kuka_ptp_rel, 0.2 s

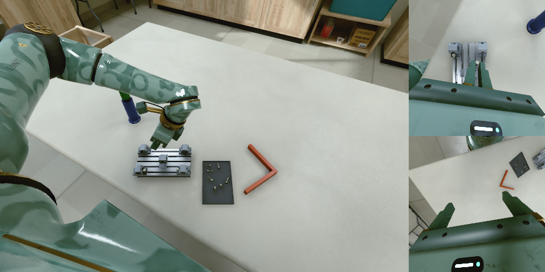R joints 134 45 -91 113 -101 128 -154, 369 -182 468, 1 0 -100, 0 100 0, 110. L joints 88 51 -115 105 -141 112 129, 375 356 85, -26 42 -87, 94 31 -13, 8. Torso joints 335. Base. Camera 132 38 604, 53 31 -79, 50 -87 0

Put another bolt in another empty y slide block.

R: PTP_REL {A1 0.02, A2 -0.09, A3 0.00, A4 -0.07, A5 0.01, A6 0.02, A7 0.01}
L: PTP_REL {A1 -0.82, A2 -3.55, A3 -2.97, A4 -5.37, A5 -2.75, A6 4.63, A7 5.16}
L: GRIP(0.2)
